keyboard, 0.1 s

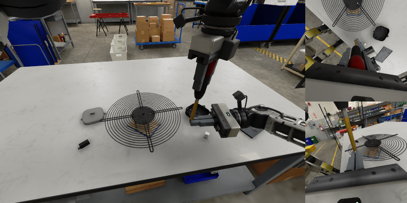R 138 339 299, -99 11 0, 0 0 100, 2. L 130 186 300, -1 100 0, 73 1 68, 35. Base. Head 0 40. Camera 1226, 0 64 77, 100 0 0

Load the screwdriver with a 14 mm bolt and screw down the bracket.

R> x2 L> e2 x10
